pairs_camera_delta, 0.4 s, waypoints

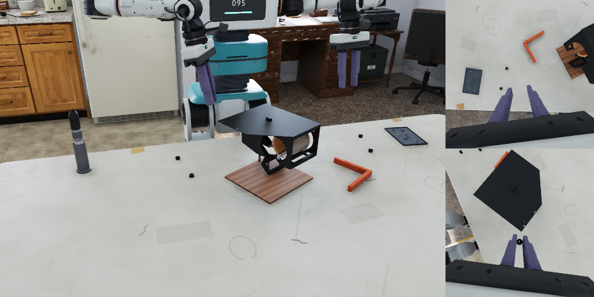R -34 -145 1140, 22 89 39, -32 45 -83, 16. L 431 -224 1325, 7 94 32, -92 19 -35, 40. Base. Camera 659, 0 -88 -47

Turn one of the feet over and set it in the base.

R: position x=+56 y=+22 z=-18 rotation rx=-0.8 ry=-2.3 rz=-1.4 grip=-5 | L: position x=+0 y=+0 z=+0 rotation rx=+0.0 ry=+0.0 rz=+0.1
